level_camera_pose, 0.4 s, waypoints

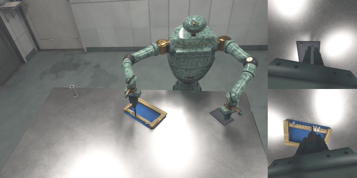R -118 1107 1099, -1 100 -1, -95 -1 31, 35. L 534 1232 991, 1 100 0, -96 1 -28, 11. Base. Camera 1282, -7 66 74, 99 11 0
R470777525499600499405499531035 L633808498501600500404501472011 B500500500

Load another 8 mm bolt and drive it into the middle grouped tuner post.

R470774525499600499405500531025 L633808498501600500404501472010
